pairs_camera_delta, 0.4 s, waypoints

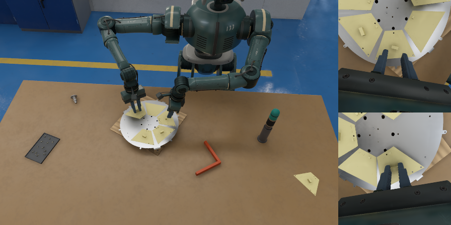R -163 -15 1402, 12 77 63, -89 37 -28, 17. L 2 0 1364, -25 58 77, 0 -80 60, 31. Base. Camera 1173, 0 -61 -80

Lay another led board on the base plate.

R: position x=+0 y=+0 z=+0 grip=-6 | L: position x=+151 y=-23 z=-13 rotation rx=+4.5 ry=-8.4 rz=-19.3 | base forward=+0 left=+0 turn_left=+0.0
